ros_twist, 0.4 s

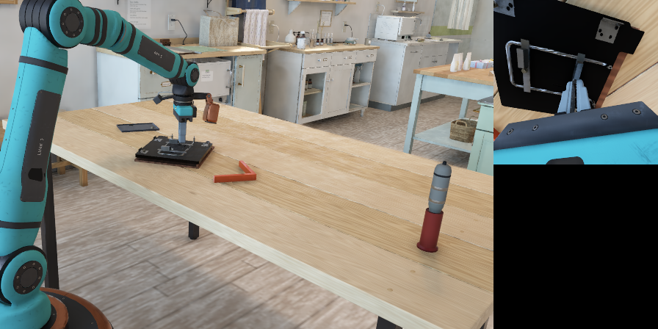R 741 161 807, 0 0 -100, 50 86 0, 6. Base. Camera -366 -1097 1297, 72 62 -32, 67 -74 7

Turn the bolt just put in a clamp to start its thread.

twist: {linear: {x: -0.011, y: -0.006, z: 0.000}, angular: {x: 0.00, y: 0.00, z: -1.72}}
gripper: {position: 0.004}
cmd_vel: {linear: {x: 0.000, y: 0.000}, angular: {z: 0.000}}
